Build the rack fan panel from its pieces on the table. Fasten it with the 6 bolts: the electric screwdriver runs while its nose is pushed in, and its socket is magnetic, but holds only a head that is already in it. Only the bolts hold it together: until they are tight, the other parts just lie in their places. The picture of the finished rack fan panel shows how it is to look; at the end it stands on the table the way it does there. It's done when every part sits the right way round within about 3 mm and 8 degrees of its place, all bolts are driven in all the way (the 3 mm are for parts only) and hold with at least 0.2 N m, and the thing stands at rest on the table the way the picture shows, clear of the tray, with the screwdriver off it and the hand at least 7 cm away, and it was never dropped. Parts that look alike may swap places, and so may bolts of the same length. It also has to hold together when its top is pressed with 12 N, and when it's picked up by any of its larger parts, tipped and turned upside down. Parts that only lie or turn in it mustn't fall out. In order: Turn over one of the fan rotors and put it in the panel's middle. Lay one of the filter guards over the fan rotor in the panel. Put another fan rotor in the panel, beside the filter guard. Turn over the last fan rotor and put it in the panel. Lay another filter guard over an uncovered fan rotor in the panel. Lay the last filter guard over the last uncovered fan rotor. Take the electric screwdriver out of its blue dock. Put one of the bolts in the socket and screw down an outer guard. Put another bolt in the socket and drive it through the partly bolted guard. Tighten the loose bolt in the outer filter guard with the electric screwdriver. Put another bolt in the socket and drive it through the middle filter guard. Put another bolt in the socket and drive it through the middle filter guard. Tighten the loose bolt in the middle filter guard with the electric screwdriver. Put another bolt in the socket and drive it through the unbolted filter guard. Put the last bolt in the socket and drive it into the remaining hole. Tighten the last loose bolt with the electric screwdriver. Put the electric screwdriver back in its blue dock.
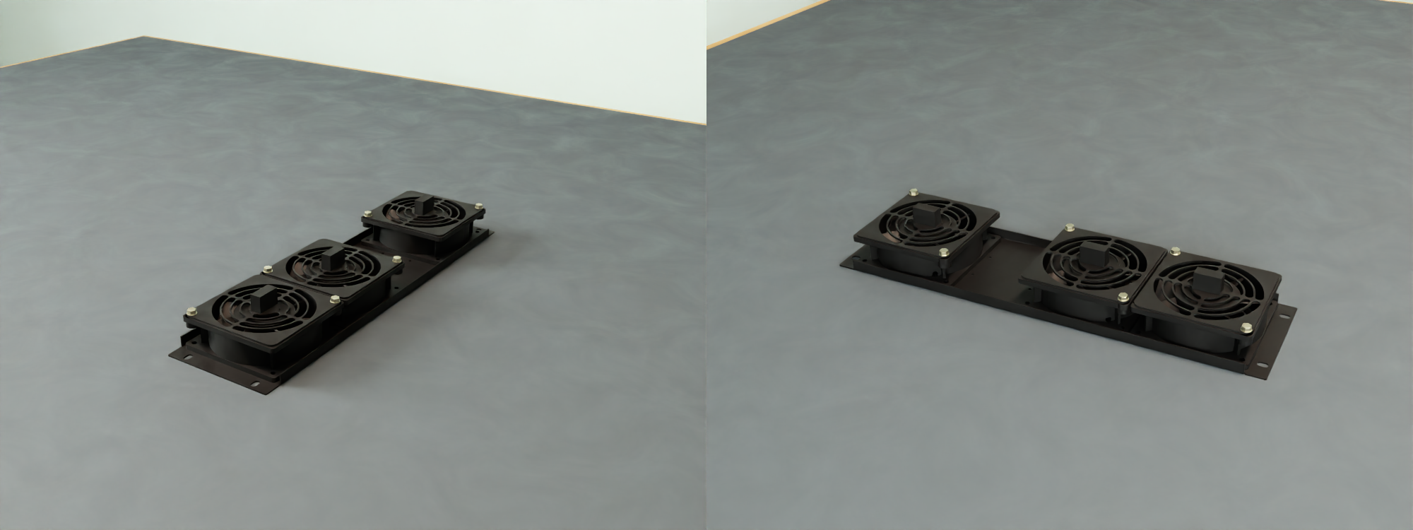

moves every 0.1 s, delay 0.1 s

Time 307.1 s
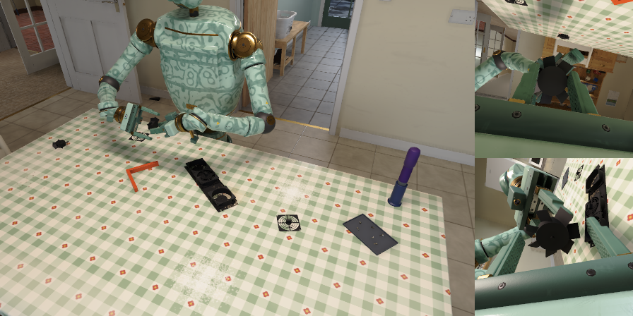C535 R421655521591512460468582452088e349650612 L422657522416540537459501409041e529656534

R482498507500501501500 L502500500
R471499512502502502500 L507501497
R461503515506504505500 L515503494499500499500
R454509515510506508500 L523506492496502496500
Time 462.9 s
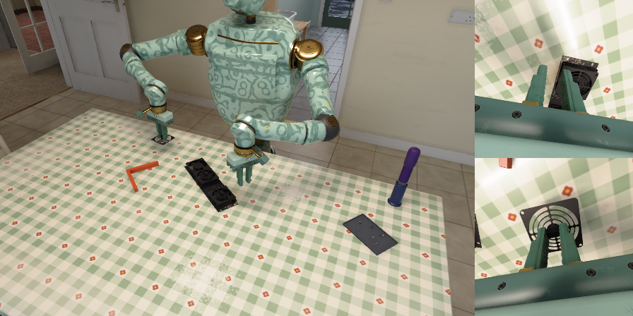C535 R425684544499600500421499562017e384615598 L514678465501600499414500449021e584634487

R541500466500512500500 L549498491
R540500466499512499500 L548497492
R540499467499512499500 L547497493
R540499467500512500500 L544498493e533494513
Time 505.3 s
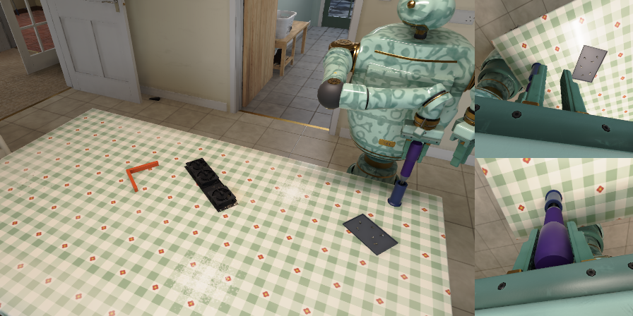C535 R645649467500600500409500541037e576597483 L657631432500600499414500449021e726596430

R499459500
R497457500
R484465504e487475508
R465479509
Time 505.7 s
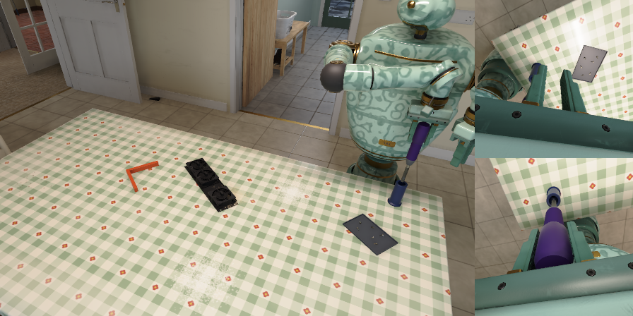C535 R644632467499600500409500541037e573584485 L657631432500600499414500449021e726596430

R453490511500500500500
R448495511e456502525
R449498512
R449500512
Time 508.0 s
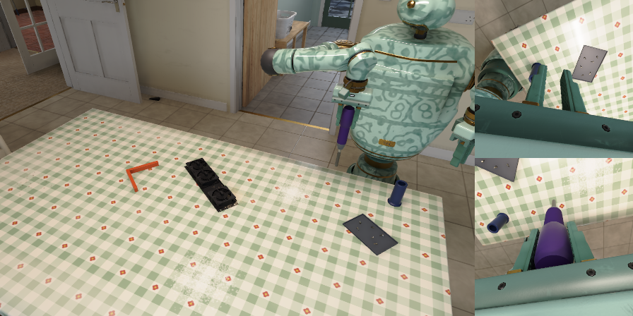C535 R588628479499600500409500541037e532589520 L657631432500600499414500449021e726596430

B503484500
B506472500
B508462500
B509453500
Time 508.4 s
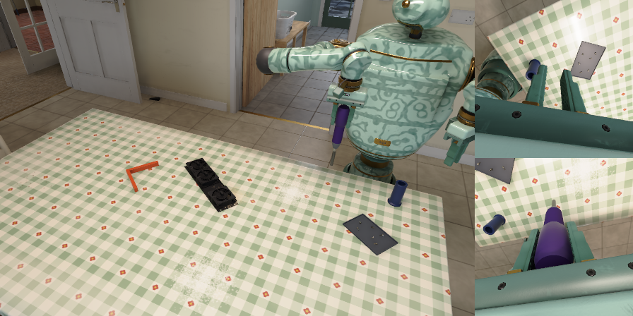C535 R580628481499600500409499541037e521589522 L649631434500600499414500449021e715596432

B511446500
B512441500
B512438500
B513436500
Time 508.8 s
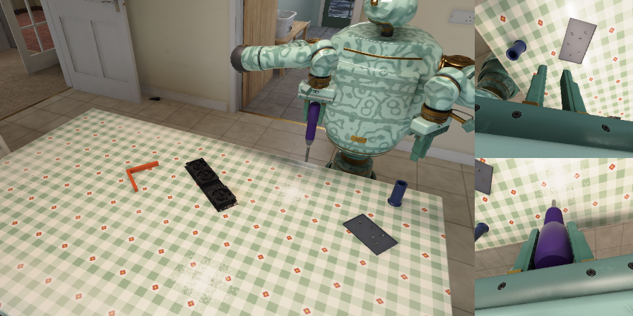C535 R556628486499600500409499541037e496589528 L625631440500600499414500449021e690596438

B513437500
B512441500
B511446500
B509454500
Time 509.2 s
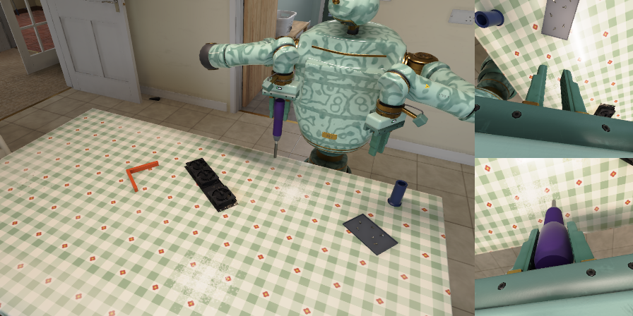C535 R527628493499600500409500541037e471589534 L595631446501600499414500449021e664596444

B507464500
B505475500
B503487500
R503498500
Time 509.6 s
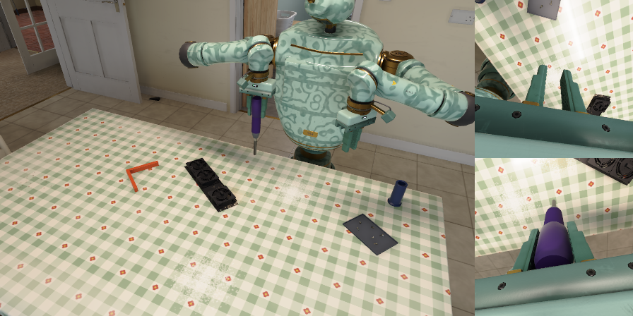C535 R515628496500600500409500541037e460589537 L584631449501600499414500449021e653596447

hold
hold
hold
hold
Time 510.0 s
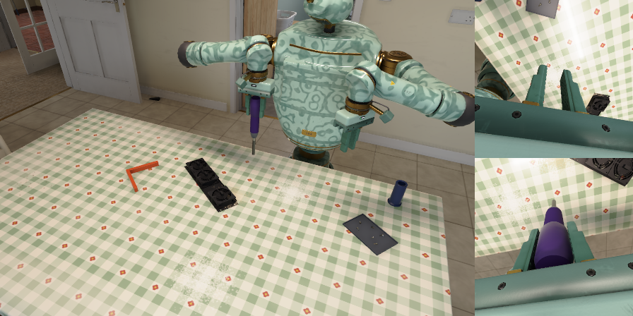C535 R515628496499600500409499541037e459589537 L584631449500600499414500449021e653596447

hold
hold
hold
hold
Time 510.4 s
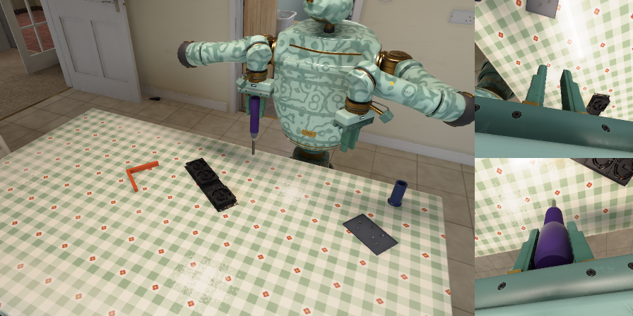C535 R515628496499600500409500541037e459589537 L584631449500600499414500449021e653596447

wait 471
L501500501500499500489
L501501500500497500500
L502503499500495500500
L503506499500490500500
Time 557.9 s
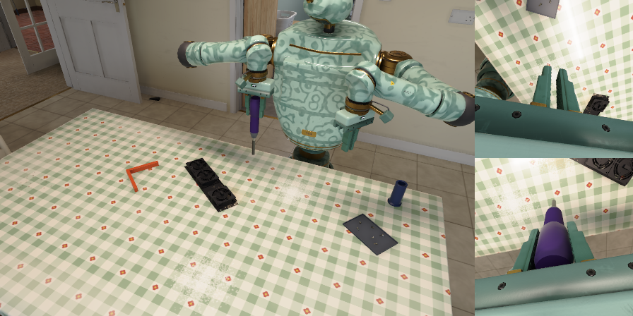C535 R515628496499600500409500541037e459589537 L585632449501600499416500445009e654596447

L504510498500485500500
L505513496500479500500
L506516495500474500500
L508520494500469500500
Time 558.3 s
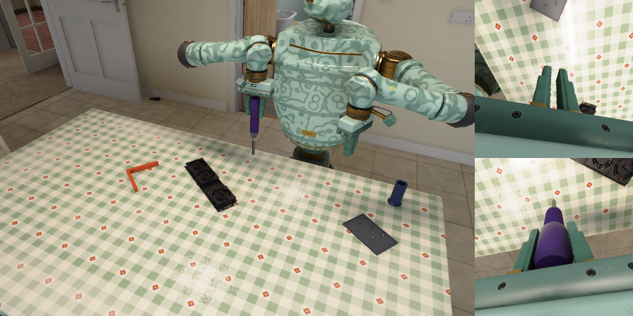C535 R515628496499600500409500541037e459589537 L586636448501600499432500426009e656598448

L509523494500464500500
L510524493500462500500e512511504
L509524492500462500500
L509525492500461501500
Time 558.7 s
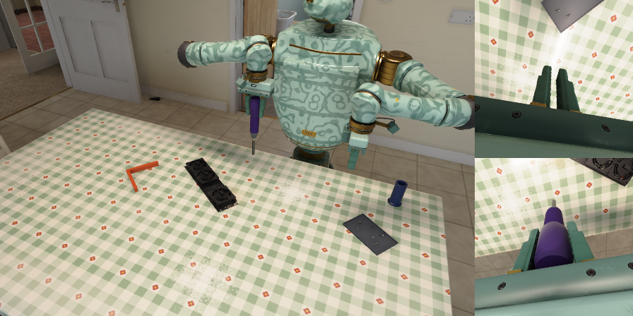C535 R516628496499600500409500541037e459589537 L590648444501600500488500401009e661602449

L509525493499461501500
L509525493499462500500
L509524493500462500500
L509525492500461500500
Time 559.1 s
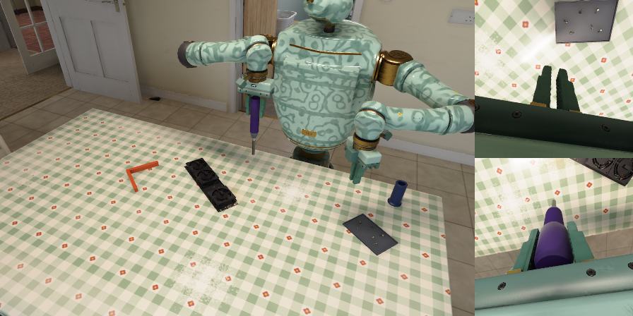C535 R515628496499600500409500541037e460589537 L593659441501600500545500411009e665605451

L509525493500461500500
L509524493500462500500
L509524493500462501500
L510525493500461501500
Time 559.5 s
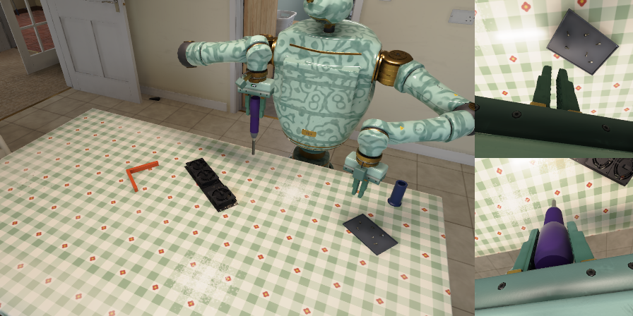C535 R515628496499600500409500541037e460589537 L596669437501600501583499445009e668608452

L510525493500461500500
L509524493500462500500
L508523493499464500500
L508521494499467500500
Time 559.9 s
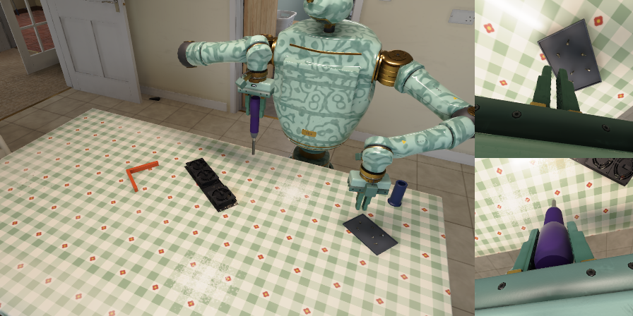C535 R515628496499600500409500541037e460589537 L600682433501600501600499506009e669611454

L507518495500472500500
L505517496500477501500
L503517497500483501500
L503520498499490500500
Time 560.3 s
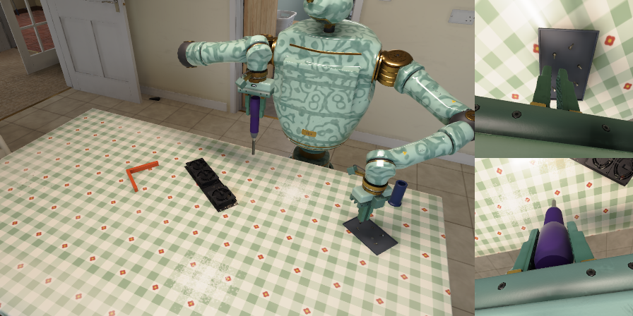C535 R516628496499600500409500541037e460589537 L603690431500600501591499541009e669614454

L501521500499496500500
L500517501500499500500
L500511501
hold
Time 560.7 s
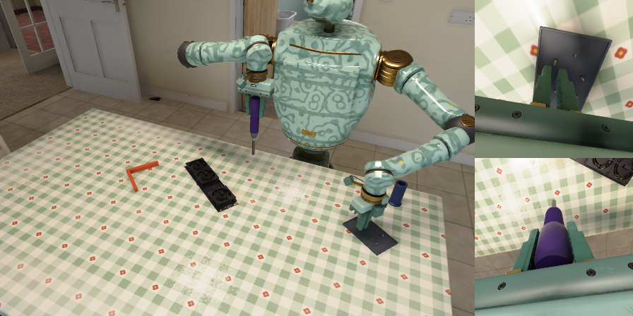C535 R515628496499600500409499541037e460589537 L603697430500600501589499545009e667618455

L501500500
hold
hold
hold
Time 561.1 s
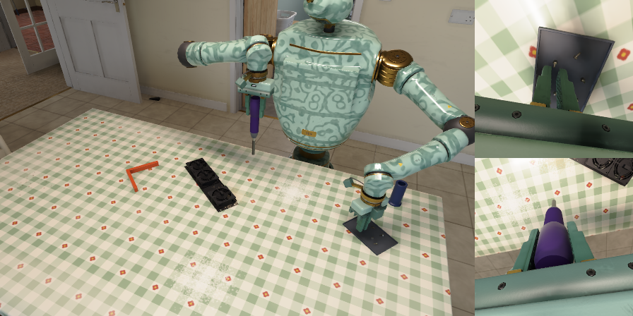C535 R516628496499600500409500541037e460589537 L603698430500600501589499545009e668618455

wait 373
L500501501500499500500
L500503501500497500500
L500504500500496500500
L500504500499497500500
L500504501499498500500
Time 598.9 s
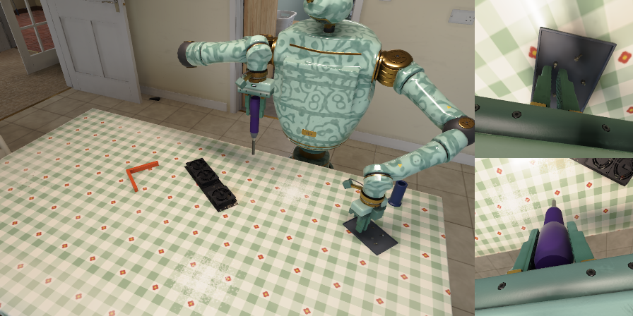C535 R516628496499600500409499541037e460589537 L603699430500600501587499549009e667619455

L500504501
hold
hold
hold
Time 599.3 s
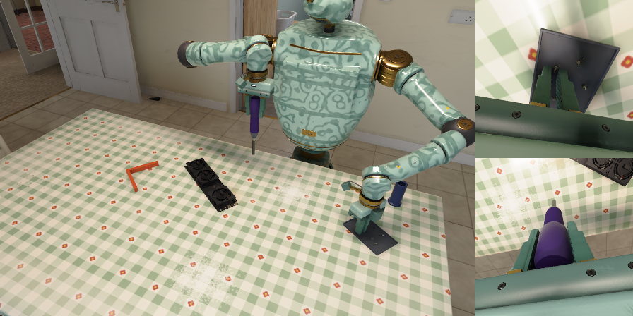C535 R516628496499600500409500541037e460589537 L603701430500600500587500549009e667620455

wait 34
L500500500500500501497
hold
L501500500500500500497
hold
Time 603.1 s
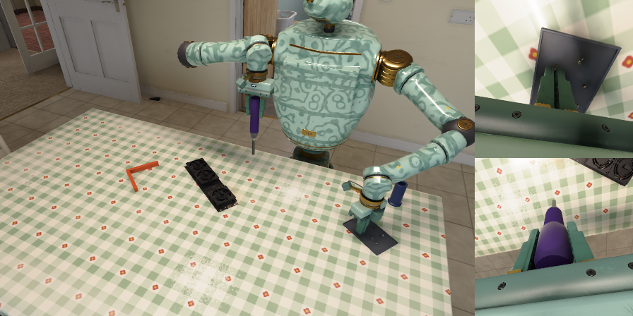C535 R516628496499600500409500541037e460589537 L603701430500600500587500549002e667620455

hold
hold
hold
L500499501500500500509
hold
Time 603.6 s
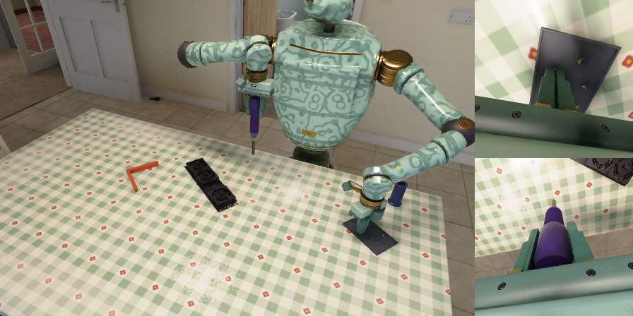C535 R516628496499600500409500541037e460589537 L603701430500600500587500549002e667620455

hold
L500500500500500500509
hold
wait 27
L501498501500500500490
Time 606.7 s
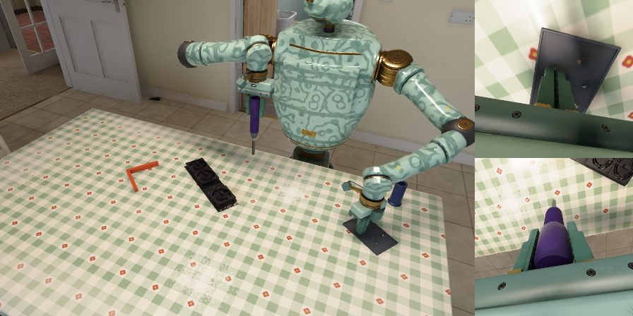C535 R516628496499600500409500541037e460589537 L603701430500600501587500549003e667620455

R502500498500502498500 L501493501
R503501494499504496500 L500486500
R505503488499506494500 L496476502502499501500
R507506483498510491500 L490471507505497503500
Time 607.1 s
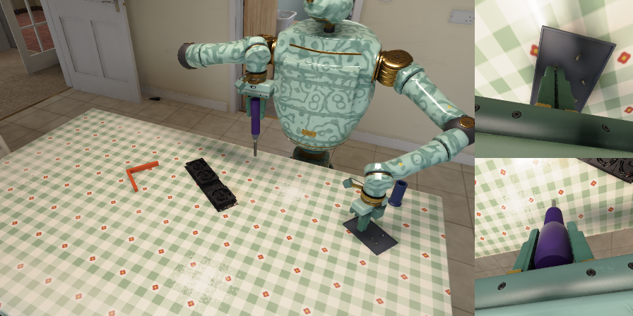C535 R517629493505600499411505546037e460592537 L602695431499600501587500550002e668617455

R510508476497514487500 L477478514510493507500
R512510471497516484500 L465490520515489510500
R513511467497518482500 L457496523518487512500
R513511466497518482500e505533497 L454497525519486514500
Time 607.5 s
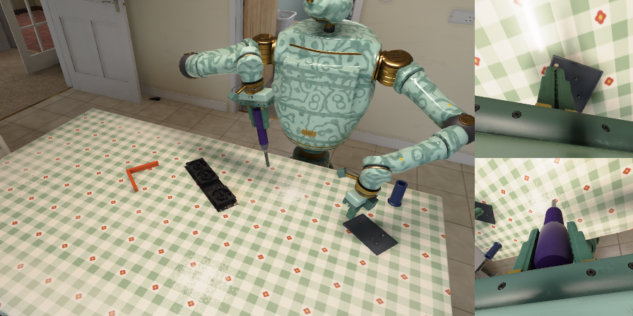C535 R523635479529595490431528567037e461602535 L586689439482596523577499564002e664617453

R511509470497517484500 L453496525519486514500
R510508475497514486500 L453496525519486514500
R509508481497510490500 L454495523518487514500
R509510487498507493500 L457495521517488513500
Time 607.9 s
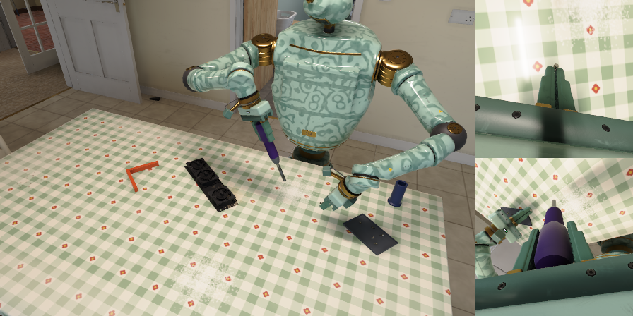C535 R526639470542589481449540576037e463613534 L569687448460583540565494576002e656624453

R508509492499504496500 L464495518514489511500
R506507497 L471495515510491508500
R503503500 L478494513506495505500
L483493511
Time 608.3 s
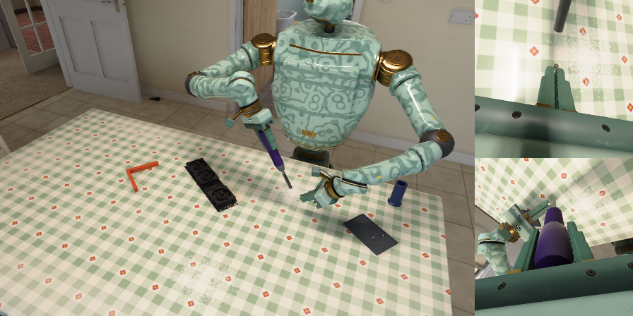C535 R529643467544587479453542577037e464617534 L554685455446570547556489582002e652630455

L489493507501499501500
L495494503
L498496502
hold
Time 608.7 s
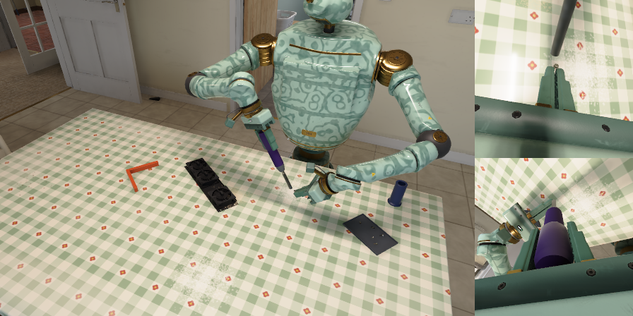C535 R529643467544587479453542577037e464617534 L552683457445569547555488583002e650629454

L500499501
hold
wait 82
L498499500
L496498500
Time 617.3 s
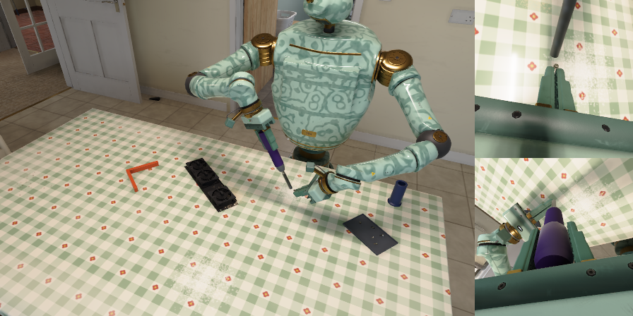C535 R529643467544587479453542577037e464617534 L552683457445569547555488582002e650629454

L495498500
L495497500
L497497500
L498497500
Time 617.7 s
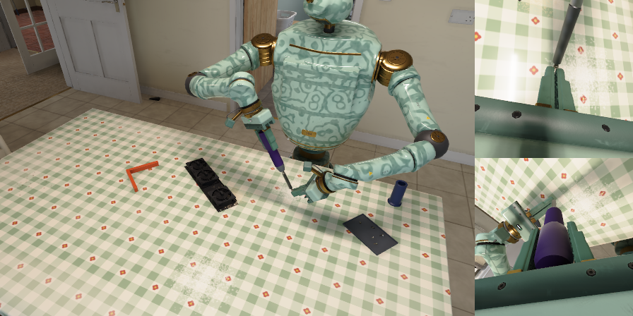C535 R529643467544587479453542577037e464617534 L550682456445569547555488582002e648629454

hold
hold
L500499501
L499498501
L499498501
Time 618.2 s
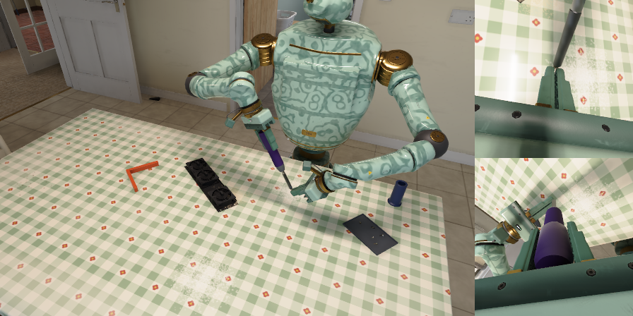C535 R529643467544587479453542577037e464617534 L549681456445569547555488583002e648629453

L499499501
L500498501
L502497501
L501498502
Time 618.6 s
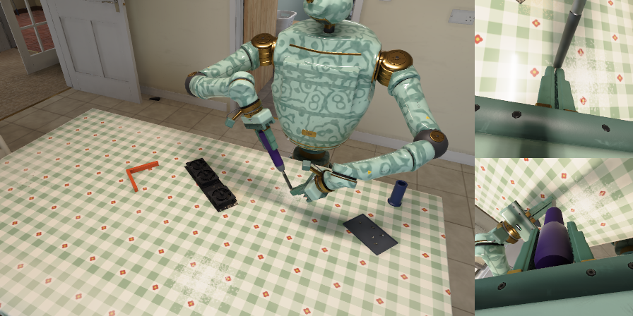C535 R529643467545587479453543577037e464617534 L549681456445569546555488583002e648628453

L499499502
L498499501
L499498499
L500498500
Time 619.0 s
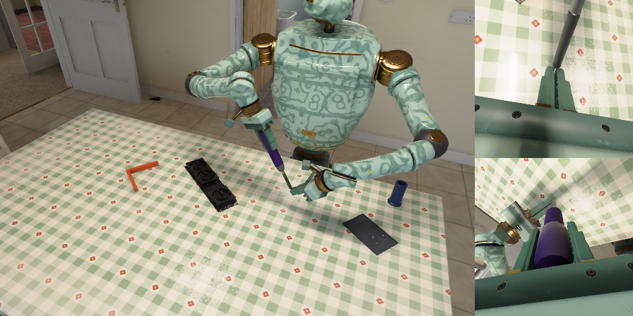C535 R529643467544587479453542577037e464616534 L549681456445569547555488582002e647629453

L501498502
hold
R501499500 L499498501
R501499500497495501500
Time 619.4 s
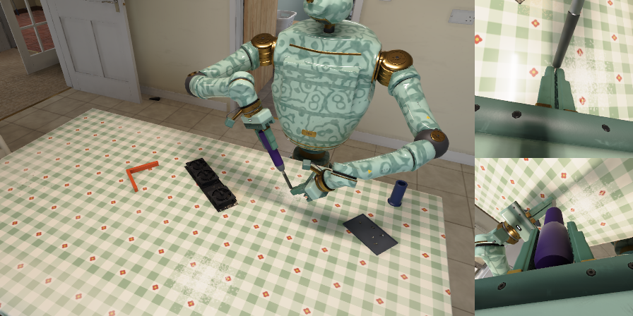C535 R529643467544587479453542577037e464616534 L549681457445570546555488583002e648628453

R501499500493488502500
R501499500492484503500
R501499500491484503500
R501500501491484503500
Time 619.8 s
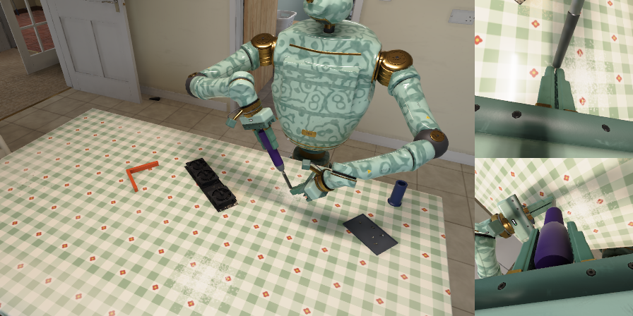C535 R528643467545587479434548559037e465618534 L549681457445569547555488582001e647628453

R501499501491484503500
R501498500492484504500
R501498500492484504500
R501499500491484503500
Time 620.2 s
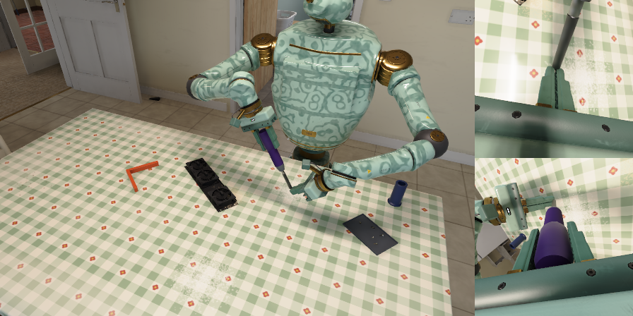C535 R528643467544587479420549535037e466619533 L549681457445569547555488582001e647628453

R500499501491484503500e504509500
R501499501491484503500
R501499501492484503500
R501498501492484504500
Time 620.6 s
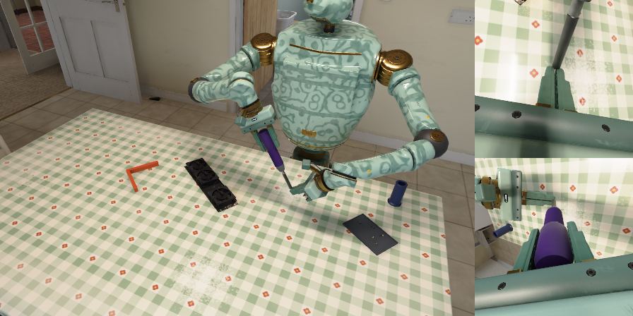C535 R528643466544587479412547508037e467622533 L549681457445569547555488582001e647628453

R501498501492484504500
R500499501492484503500
R500499501492485503500
R501498501492484503500
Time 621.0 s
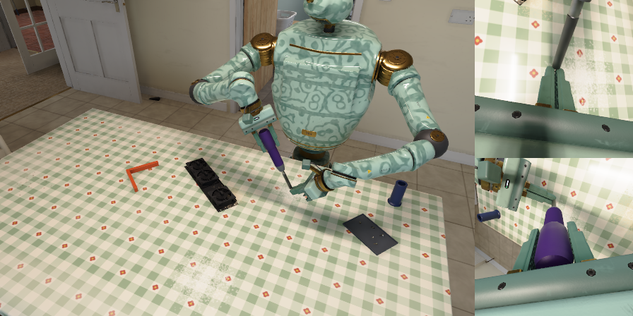C535 R528643466544587479411541481037e468624533 L549681457445569547555488582002e647628453

R501498501492485503500
R501499501497495501500 L501499500
R501499501504507498500
R500499500505509497500
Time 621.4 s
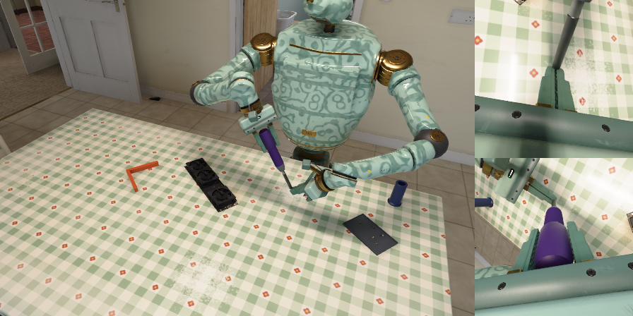C535 R529643466545587478411540476037e468624533 L549681457445569547555488582001e648628453

hold
R500498501
hold
R501498501500500500500
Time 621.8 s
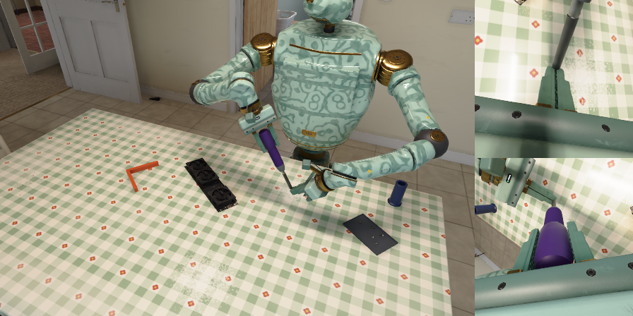C535 R529643466545587479411541480037e468624533 L549680457445569547555488582001e648628453

L500499500
hold
hold
L500499501
R500499501
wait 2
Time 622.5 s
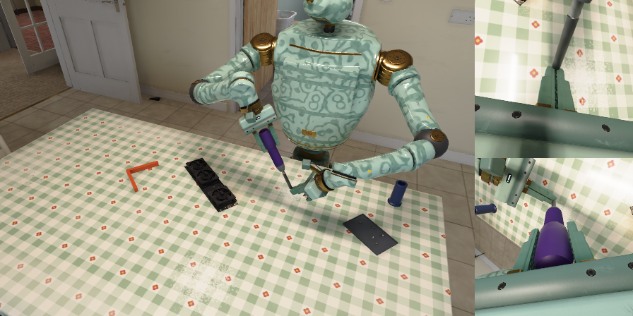C535 R529643466545587479411541480037e468624533 L549680457445569547555488582001e647628453

hold
hold
hold
hold
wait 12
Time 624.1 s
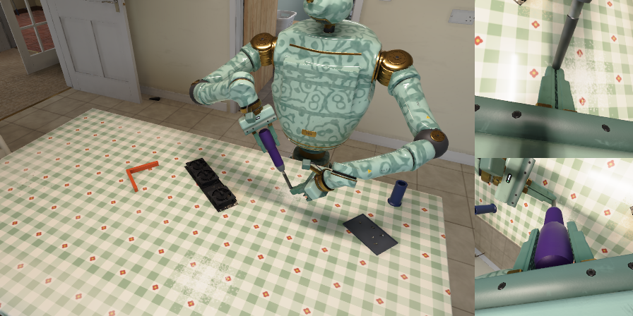C535 R529643466545587479411541480037e468624533 L549680457445569547555488582001e647628453

hold
hold
hold
hold
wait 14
